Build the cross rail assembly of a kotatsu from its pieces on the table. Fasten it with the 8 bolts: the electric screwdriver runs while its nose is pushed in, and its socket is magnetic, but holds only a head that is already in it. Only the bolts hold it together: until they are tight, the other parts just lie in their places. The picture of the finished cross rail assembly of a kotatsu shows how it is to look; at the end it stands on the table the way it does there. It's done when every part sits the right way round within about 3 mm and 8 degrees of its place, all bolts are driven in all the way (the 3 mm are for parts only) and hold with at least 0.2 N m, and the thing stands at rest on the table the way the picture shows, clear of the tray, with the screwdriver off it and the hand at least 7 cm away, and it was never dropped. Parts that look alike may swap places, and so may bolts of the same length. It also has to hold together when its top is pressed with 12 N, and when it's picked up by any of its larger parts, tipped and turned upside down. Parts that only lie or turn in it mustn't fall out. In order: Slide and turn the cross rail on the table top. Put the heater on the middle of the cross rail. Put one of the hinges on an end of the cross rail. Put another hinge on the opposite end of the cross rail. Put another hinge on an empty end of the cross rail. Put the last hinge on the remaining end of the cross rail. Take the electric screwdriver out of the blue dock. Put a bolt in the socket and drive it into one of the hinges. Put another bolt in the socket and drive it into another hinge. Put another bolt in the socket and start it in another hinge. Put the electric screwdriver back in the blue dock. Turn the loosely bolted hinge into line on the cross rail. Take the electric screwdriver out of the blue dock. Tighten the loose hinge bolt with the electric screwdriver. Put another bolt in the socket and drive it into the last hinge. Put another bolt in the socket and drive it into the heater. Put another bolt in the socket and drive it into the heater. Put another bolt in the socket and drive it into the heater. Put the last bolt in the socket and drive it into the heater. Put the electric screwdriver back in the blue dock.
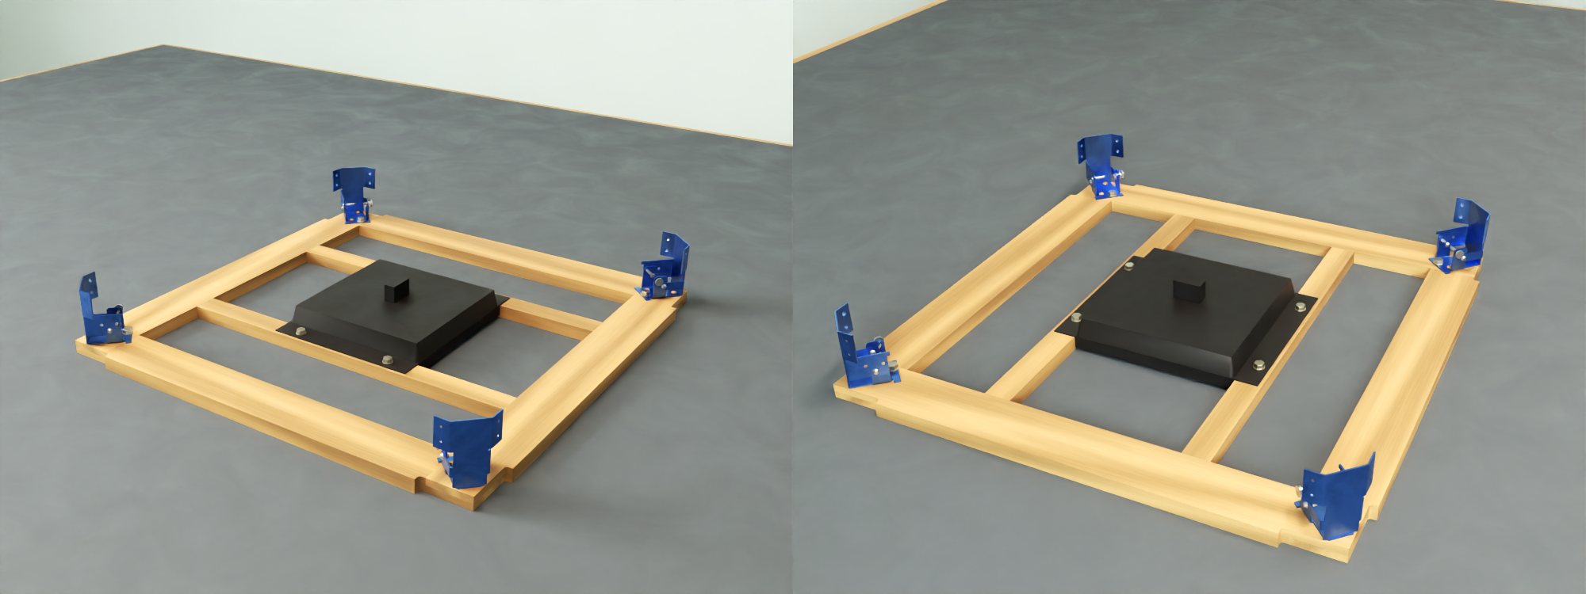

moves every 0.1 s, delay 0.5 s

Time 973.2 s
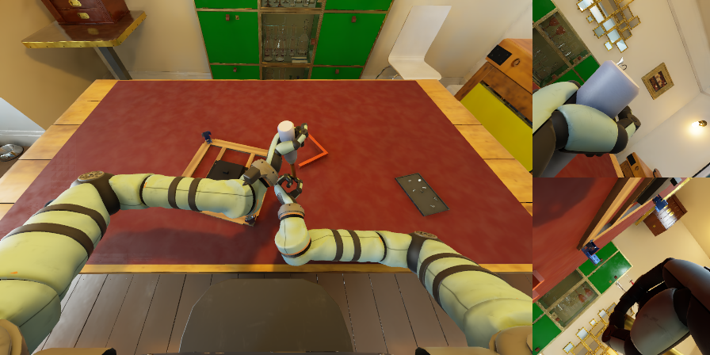C557 R518609320557497582418512557000t516534590i516544591m505537553e585606270 L520565323596474513515508402000t530445585i516470560m504471559e412581291 E500546

hold
Lm501489489
hold
R501499498
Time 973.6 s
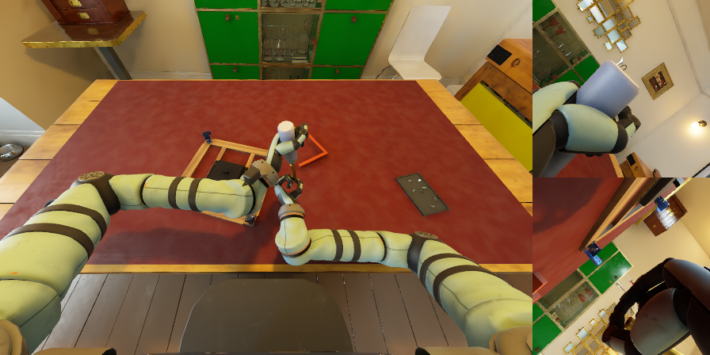C557 R518611321557497582418512557000t516534590i516544591m505537553e585606270 L520565323596474513515508402000t530445585i516470560m505471559e412581291 E500546

R501501498
R502502494
R504500488t499505497
R505499486
R504499489 L500498498m499488489
R502499493
R501499496
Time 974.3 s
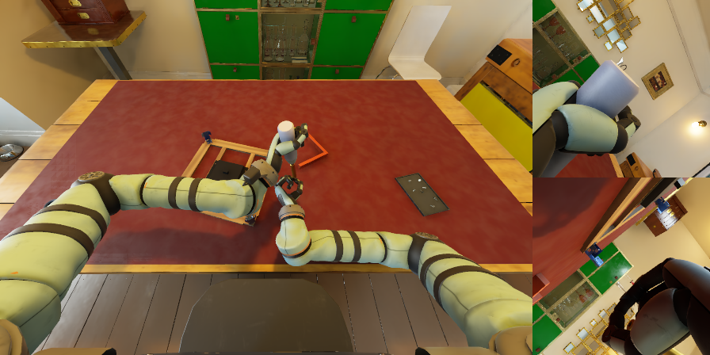C557 R518612319557497582418512557000t516534590i516544591m505537553e586606269 L520566323596474513515508402000t530445585i517470560m505471559e412581291 E500546

hold
hold
hold
hold
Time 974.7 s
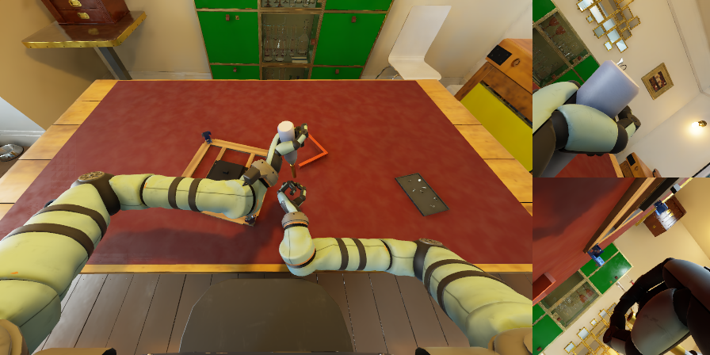C557 R520612315557498582418512557000t515534590i516544591m505537553e588607266 L519565322596474513515508402000t530445585i516470560m505471559e412581291 E500546

hold
hold
Li502492485
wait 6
Lm501489489
hold
hold
hold
hold
hold
Lm499489489
Rt501505498
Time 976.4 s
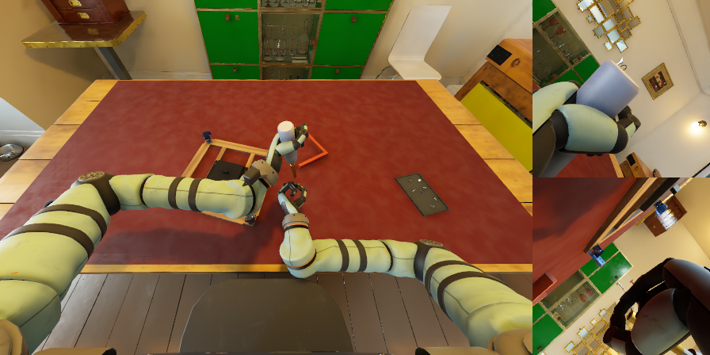C557 R520612315557497582418512557000t515534590i516544591m505537553e588607266 L519566322596474513515508402000t530445585i517470560m505471559e412581291 E500546

hold
Li501493484
hold
Ri501495497
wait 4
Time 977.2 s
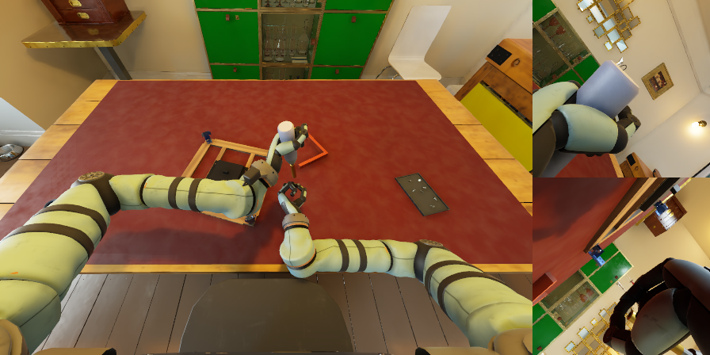C557 R520612315557497582418512557000t515534590i516544591m505537553e588607266 L519566322596474513515508402000t530445585i516470560m504471559e412581291 E500546

hold
Li502493484
hold
hold
hold
hold
Lm501489489
hold
hold
hold
hold
hold
Lt499494497
Lm499489489
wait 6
Lt498494495
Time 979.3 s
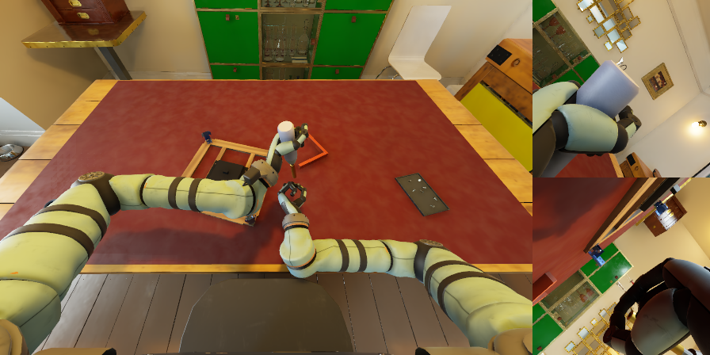C557 R520612315557497582418512557000t515534590i516544591m505537553e588607266 L519566322596474513515508402000t530445585i517470560m504471559e412581291 E500546

hold
hold
Lt498494496
hold
hold
Lt498494497
hold
R499498500 Lm500489489
R498498505
R497498509e497496509
R495498510
R494497509
R496495505
R498493501
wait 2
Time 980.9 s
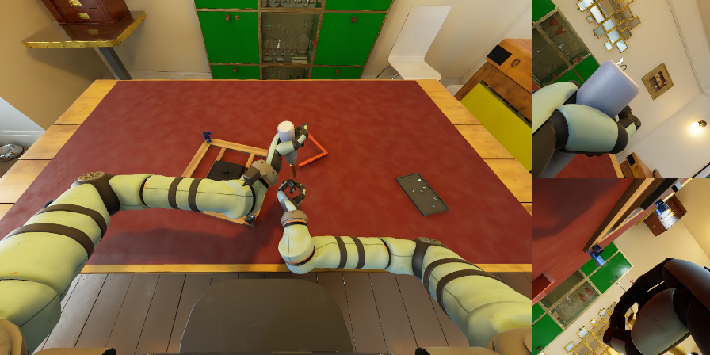C557 R519612319557497582419512557000t515534590i516544591m505537553e586606268 L519566322596474513515508402000t530445586i517470560m504471559e412581291 E500546

hold
hold
hold
hold
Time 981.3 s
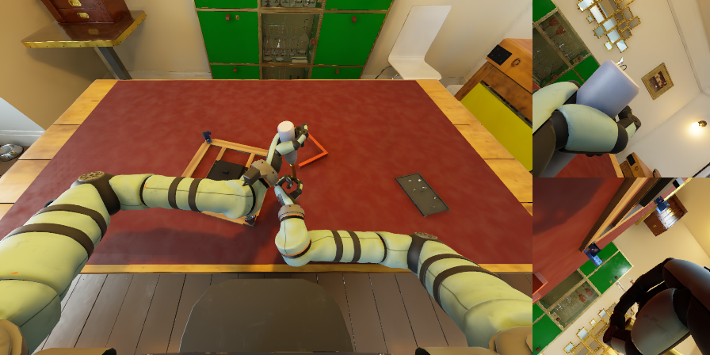C557 R518610320557497582419512557000t515534590i516544591m505537553e585606270 L520565322596474513515508402000t530445586i517470560m504471559e412581291 E500546

R500498498 Li501493484m501489489
hold
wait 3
Lm500489489
hold
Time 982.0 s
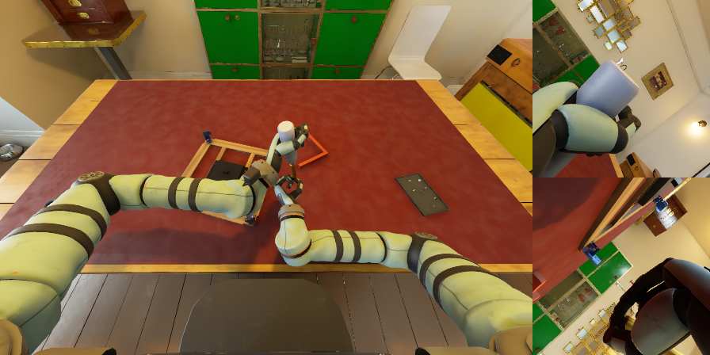C557 R518610320557497582418512557000t515534590i516544591m505537553e585606269 L519565322596474513515508402000t530445586i516470560m505471559e412581291 E500546

R499499499 Lm499489489
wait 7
R500497499 Li502493484
R500495499
hold
R499497499
R500499499
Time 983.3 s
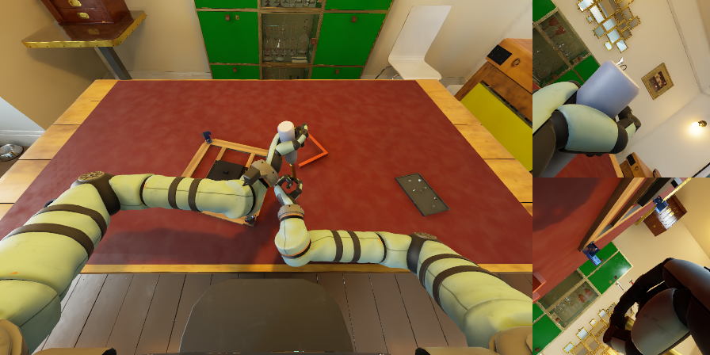C557 R518610320557497582418512557000t515534590i516544591m505537553e585606269 L519565322596474513515508402000t530445586i516470560m504471559e412581291 E500546

R501500499
R501502499
R500502499i501496497
R500501499
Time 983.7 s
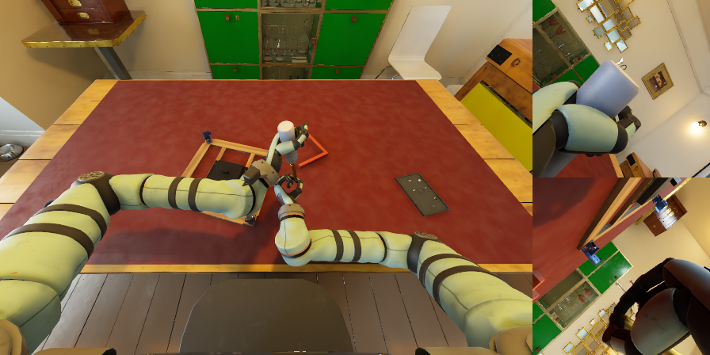C557 R517609320557498582418512557000t516534591i516544591m505537553e585606270 L520565322596474513515508402000t530445586i517470560m504471559e412581291 E500546

hold
Lm501489489
hold
hold
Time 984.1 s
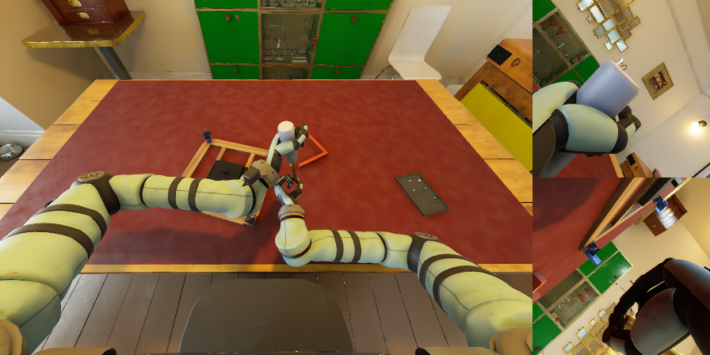C557 R518610320557497582418512557000t516534591i516544591m505537553e585606269 L519565322596474513515508402000t530445586i517470560m504471559e412581291 E500546

hold
R501501498
R502502497
R504501492 Lm499489489
R506500487
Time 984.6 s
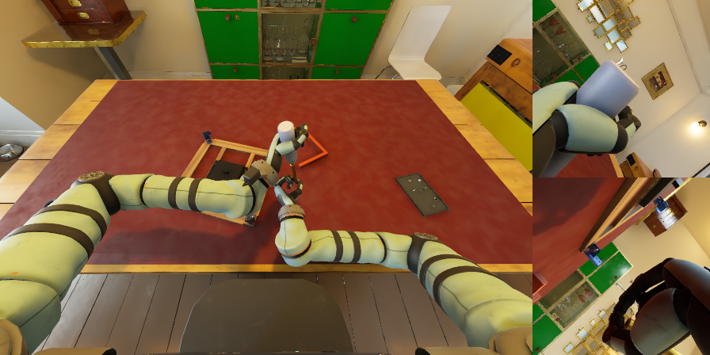C557 R518611320557497582418512557000t515534591i517544591m505537553e585606269 L519565322596474513515508402000t530445586i517470560m505471559e412581291 E500546

R505499487e505500496
R503499491
Ri500496498
R500499498
Rt500505497
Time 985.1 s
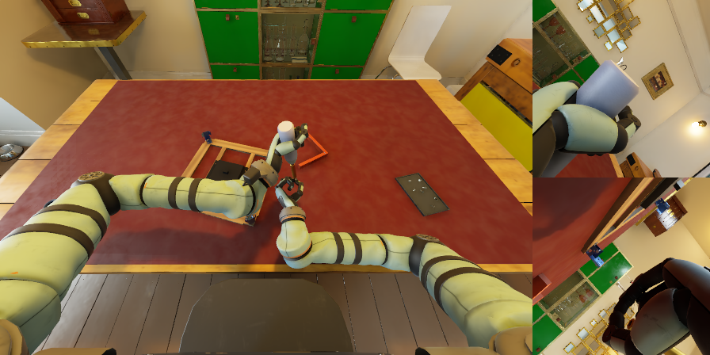C557 R519612318557498582418512557000t515534591i517544591m505537553e587607267 L519565322596474513515508401000t530445586i517470560m505471559e412581291 E500546

hold
hold
hold
hold
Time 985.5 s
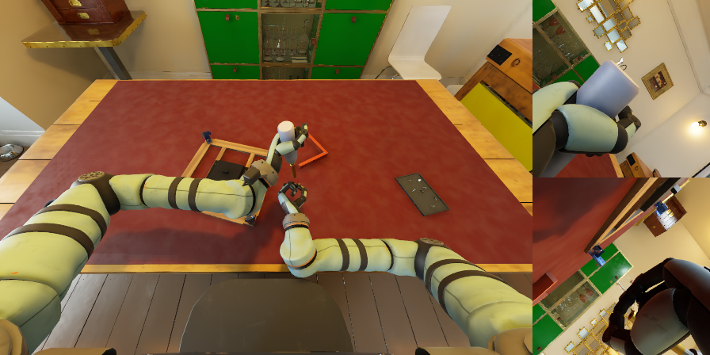C557 R521612315557497582418512557000t515534591i516544591m505537553e588607266 L519565322596474513515508402000t530445586i517470560m504471559e412581291 E500546

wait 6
Li501493484
Lm501489489
hold
hold
hold
Lm500489489
hold
hold
hold
hold
Li502493484m499489489
hold
hold
Rt500505496
hold
hold
hold
Rt500505497
Lm500489489
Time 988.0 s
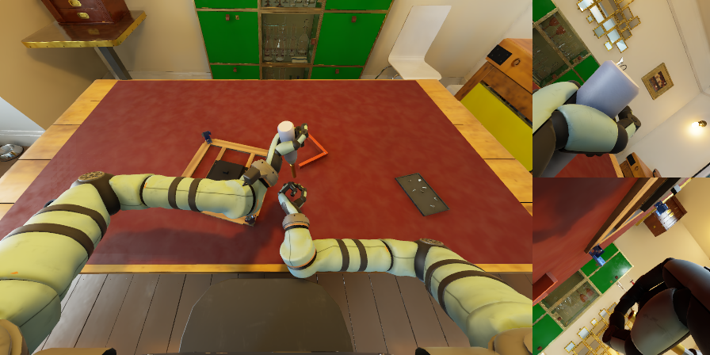C557 R520612315557497582418512557000t515534591i516544591m505537553e588607266 L519565322596474513515508402000t530445586i517470560m504471559e412581291 E500546

hold
hold
hold
hold
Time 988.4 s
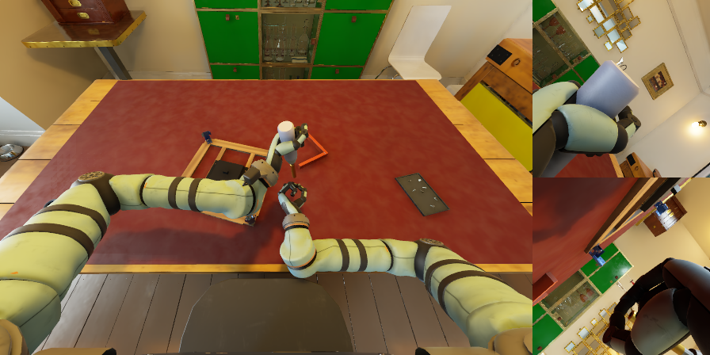C557 R520612315557497582418512557000t515534590i516544591m505537553e588607266 L519565322596474513515508402000t530445586i517470560m505471559e412581291 E500546

hold
hold
hold
hold
hold
hold
Lm501489489
hold
hold
hold
hold
hold
Lm499489489
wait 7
Lt498493496
hold
hold
hold
hold
hold
R500498500
R498498504
R495498508
R493497510 Li501493484m501489489
R494495510
R496494505
R498493501 Lm500489489
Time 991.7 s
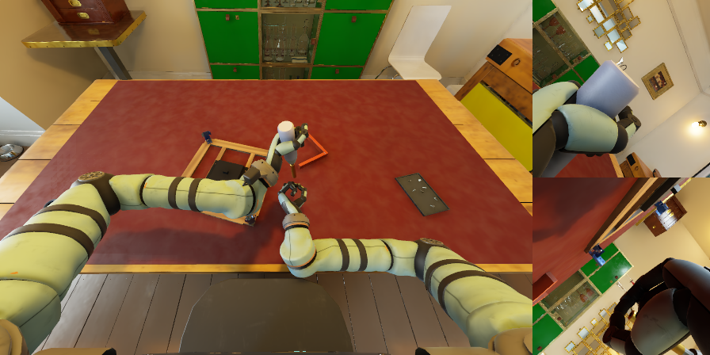C557 R520612316557497582418512557000t515534590i516544591m505537553e587607267 L519565322596474513515508402000t530445586i517470560m504471559e412581291 E500546

hold
hold
Ri501497498
hold
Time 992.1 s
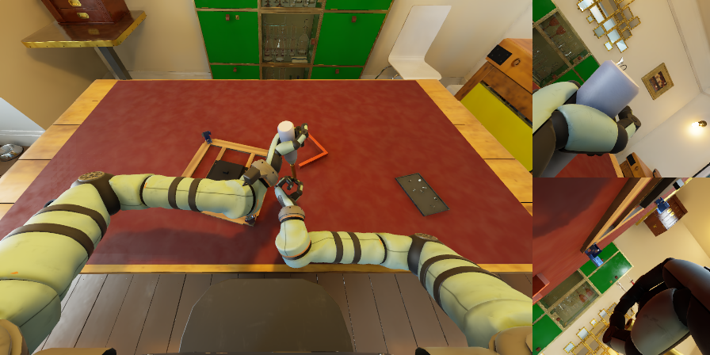C557 R518611320557497582419512557000t515534590i516544591m505537553e585606269 L520565322596474513515508402000t530445586i516470560m505471559e412581291 E500546

hold
hold
R499498498
Lm499489489
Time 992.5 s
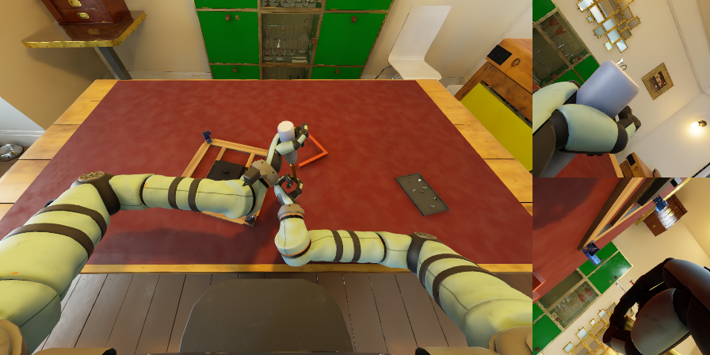C557 R518610320557497582418512557000t515534590i516544591m505537553e585606269 L519565322596474513515508402000t530445586i516470560m505471559e412581291 E500546

hold
Lt498493495
hold
hold
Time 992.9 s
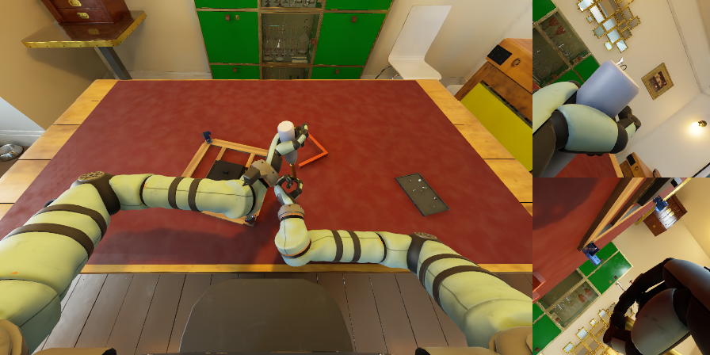C557 R517610320557497582418512557000t515534590i516544591m505537553e585606269 L519565322596474513515508402000t530445586i516470560m505471559e412581291 E500546

hold
R499498499 Lm500489489
R499496499 Li502493483
R499496499
hold
Lt498494496
R500500499
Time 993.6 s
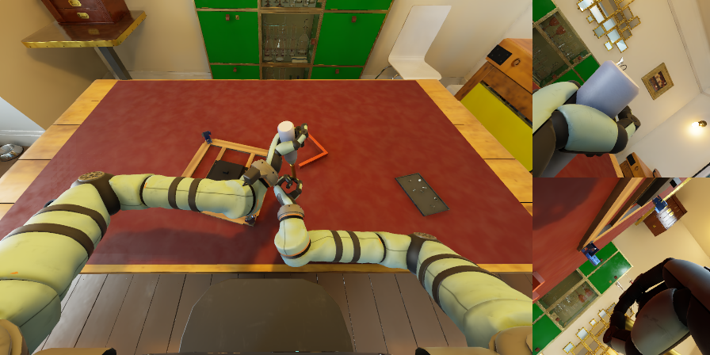C557 R517610320557497582418512557000t515534590i516544591m505537553e584606269 L519565322596474513515508401000t530445585i516470560m504471559e412581291 E500546

R500501499t500506497
R501502498 Li502493484
R501502498
Ri500496498 Lm501489489
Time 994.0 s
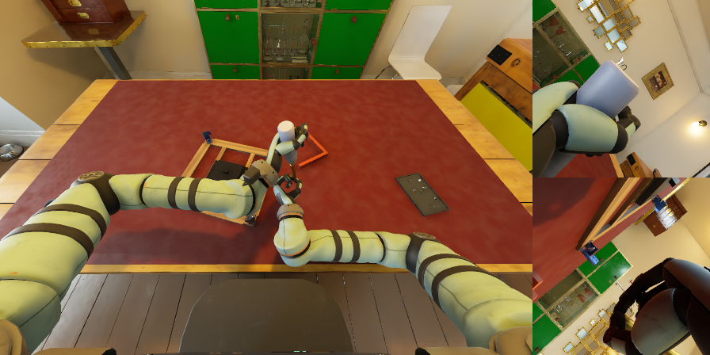C557 R517609320557497582418512557000t515534590i516544591m505537553e584606270 L519565322596474513515508401000t530445585i516470560m504471559e412580291 E500546

Rt502505497i500495498
Rt501503498 Lt498494497
Rt502504498
Ri501496498 Lm500489489
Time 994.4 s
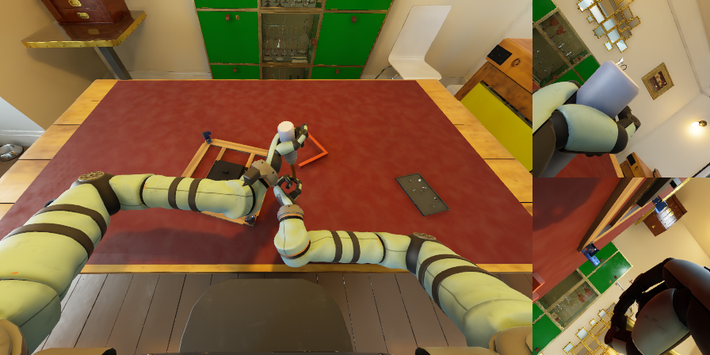C557 R517610320557497582418512557000t514535590i516545591m505537553e585606269 L519566322596474513515508402000t530445585i516470560m504471559e412581291 E500546

R500500499
R501503499i501496498
R503505494
R505504486e505501494
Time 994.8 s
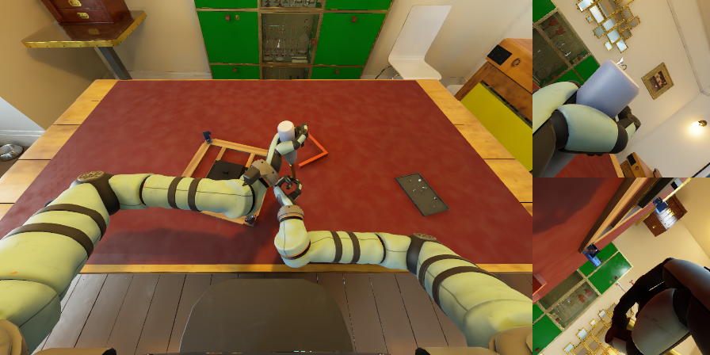C557 R517610320557497582418512557000t514535590i516544591m505537553e585606269 L519565322596474513515508402000t530445586i517470560m505471559e411580291 E500546

R498496502
Ri500495498 Lm499489489
hold
Lt498493495
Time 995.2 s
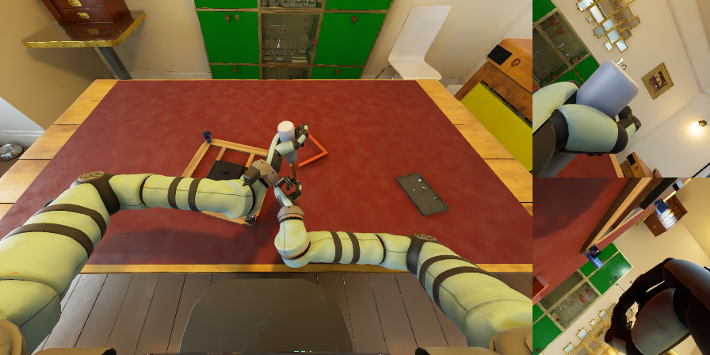C557 R518612319557497582418512557000t514535590i516543591m505537553e585607268 L520565322596474513515508402000t530445586i517470560m505471559e412581291 E500546

Rt501506497i501495497
hold
R501499496
R503500492 Lm500489489
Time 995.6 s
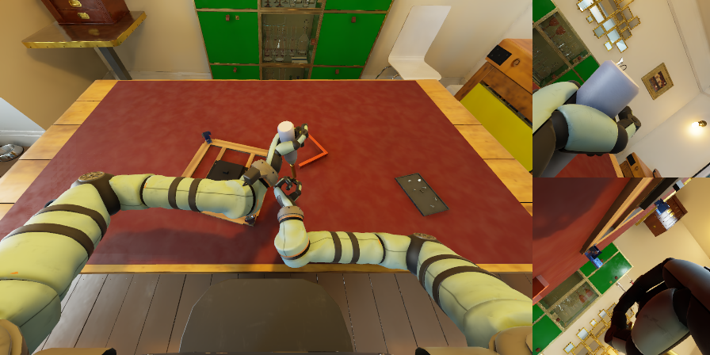C557 R518612320557497582419512557000t514535590i516543592m505537553e585606269 L520566322596474513515508402000t530445586i517470560m504471559e412581291 E500546

R505502487
R506504482
R506504481
R505503485
R503502491 Lt498494496
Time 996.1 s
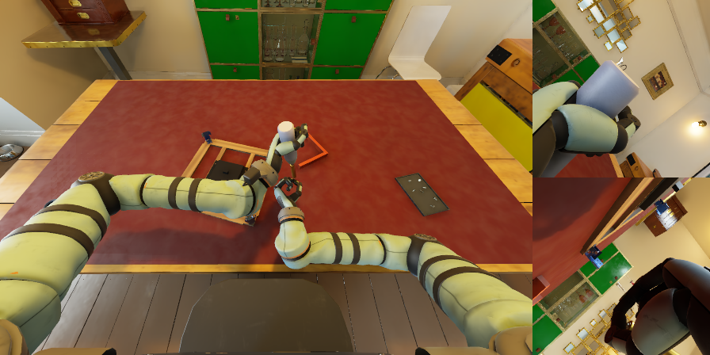C557 R518612318557498582418512557000t514535590i516543592m505537553e586607268 L519566322596474513515508402000t530445585i517470560m504471559e412581291 E500546

R501500496
hold
hold
hold
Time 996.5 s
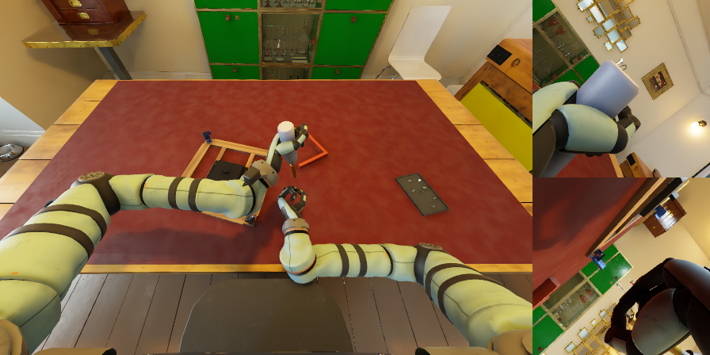C557 R521614311557498582418512557000t514535590i516543592m505537553e588609263 L519566323596474513515508402000t530445585i517470560m504471559e412581291 E500546

hold
Lm501489489
Lt499494496
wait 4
Lm499489489
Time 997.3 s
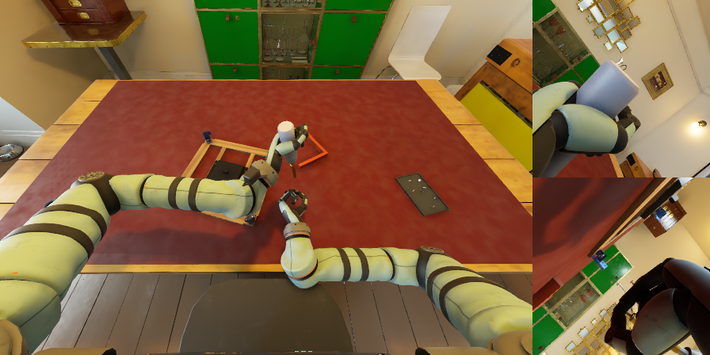C557 R521615310557497582418512557000t514535590i516543592m505537553e589609262 L519566323596474513515508402000t530445585i517470560m505471559e412581291 E500546

hold
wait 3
Li501492484
hold
hold
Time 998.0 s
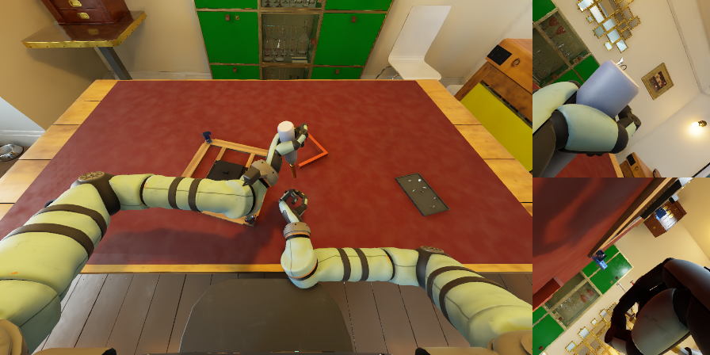C557 R521615310557497582418512557000t514535590i516543592m505537553e588609262 L519566323596474513515508402000t531445585i516470560m504471559e412581291 E500546

hold
hold
Lt498493496
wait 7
Lm501489489
hold
hold
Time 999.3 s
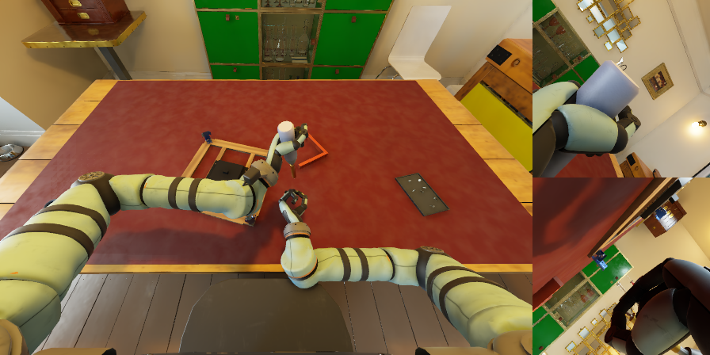C557 R521615310557497582418512557000t514535590i516543592m505537553e588609262 L519566323596474513515508402000t530445585i516470560m504471559e412581291 E500546

hold
Lm500489489
hold
Lt497494496i502493485
hold
hold
Lm499489489
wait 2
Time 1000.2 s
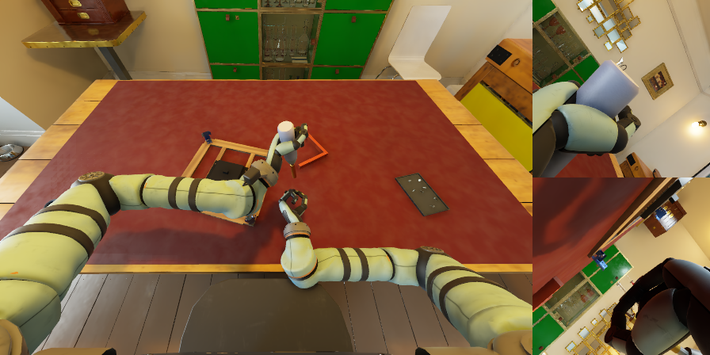C557 R521615310557497582418512557000t514535590i516543592m505537553e588609262 L519566323596474513515508402000t530445585i516470560m505471559e412581291 E500546

Lt498494496
hold
hold
hold
hold
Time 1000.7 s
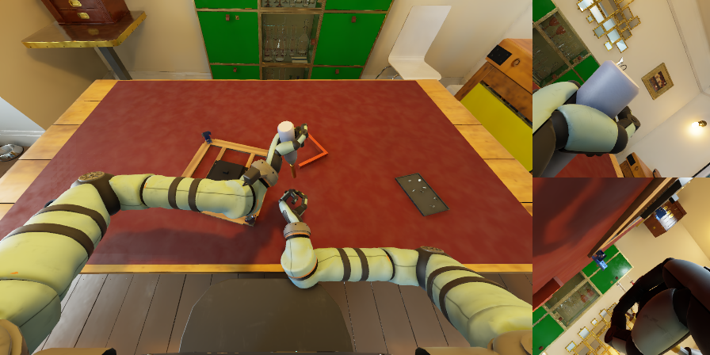C557 R521615310557497582418512557000t514535590i516543592m505537553e588609262 L519566323596474513515508402000t530445585i516470560m504471559e412581291 E500546

Lt499494496
hold
hold
hold
Lm501489489
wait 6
Lm499489489
hold
hold
hold
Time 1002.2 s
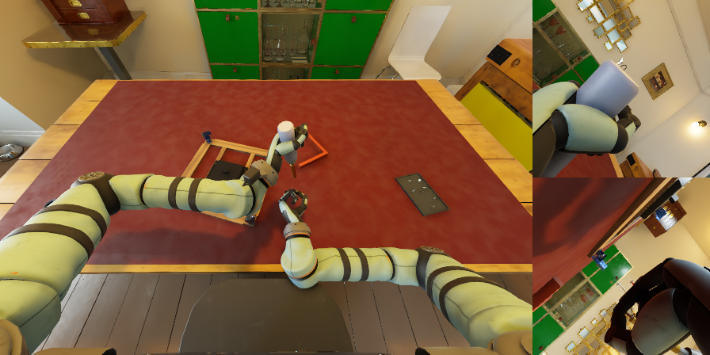C557 R521615310557497582418512557000t514535590i516543592m505537553e588609262 L519566323596474513515508402000t530445585i517470560m505471559e412581291 E500546

hold
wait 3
Lt498493496
hold
hold
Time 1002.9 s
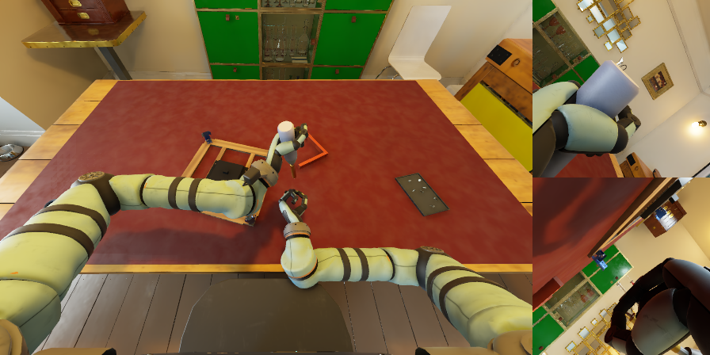C557 R521615310557497582418512557000t514535590i516543592m505537553e588609262 L519566323596474513515508402000t530445585i517470560m504471559e412581291 E500546

hold
Lm500489489
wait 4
Li501492485
hold
hold
hold
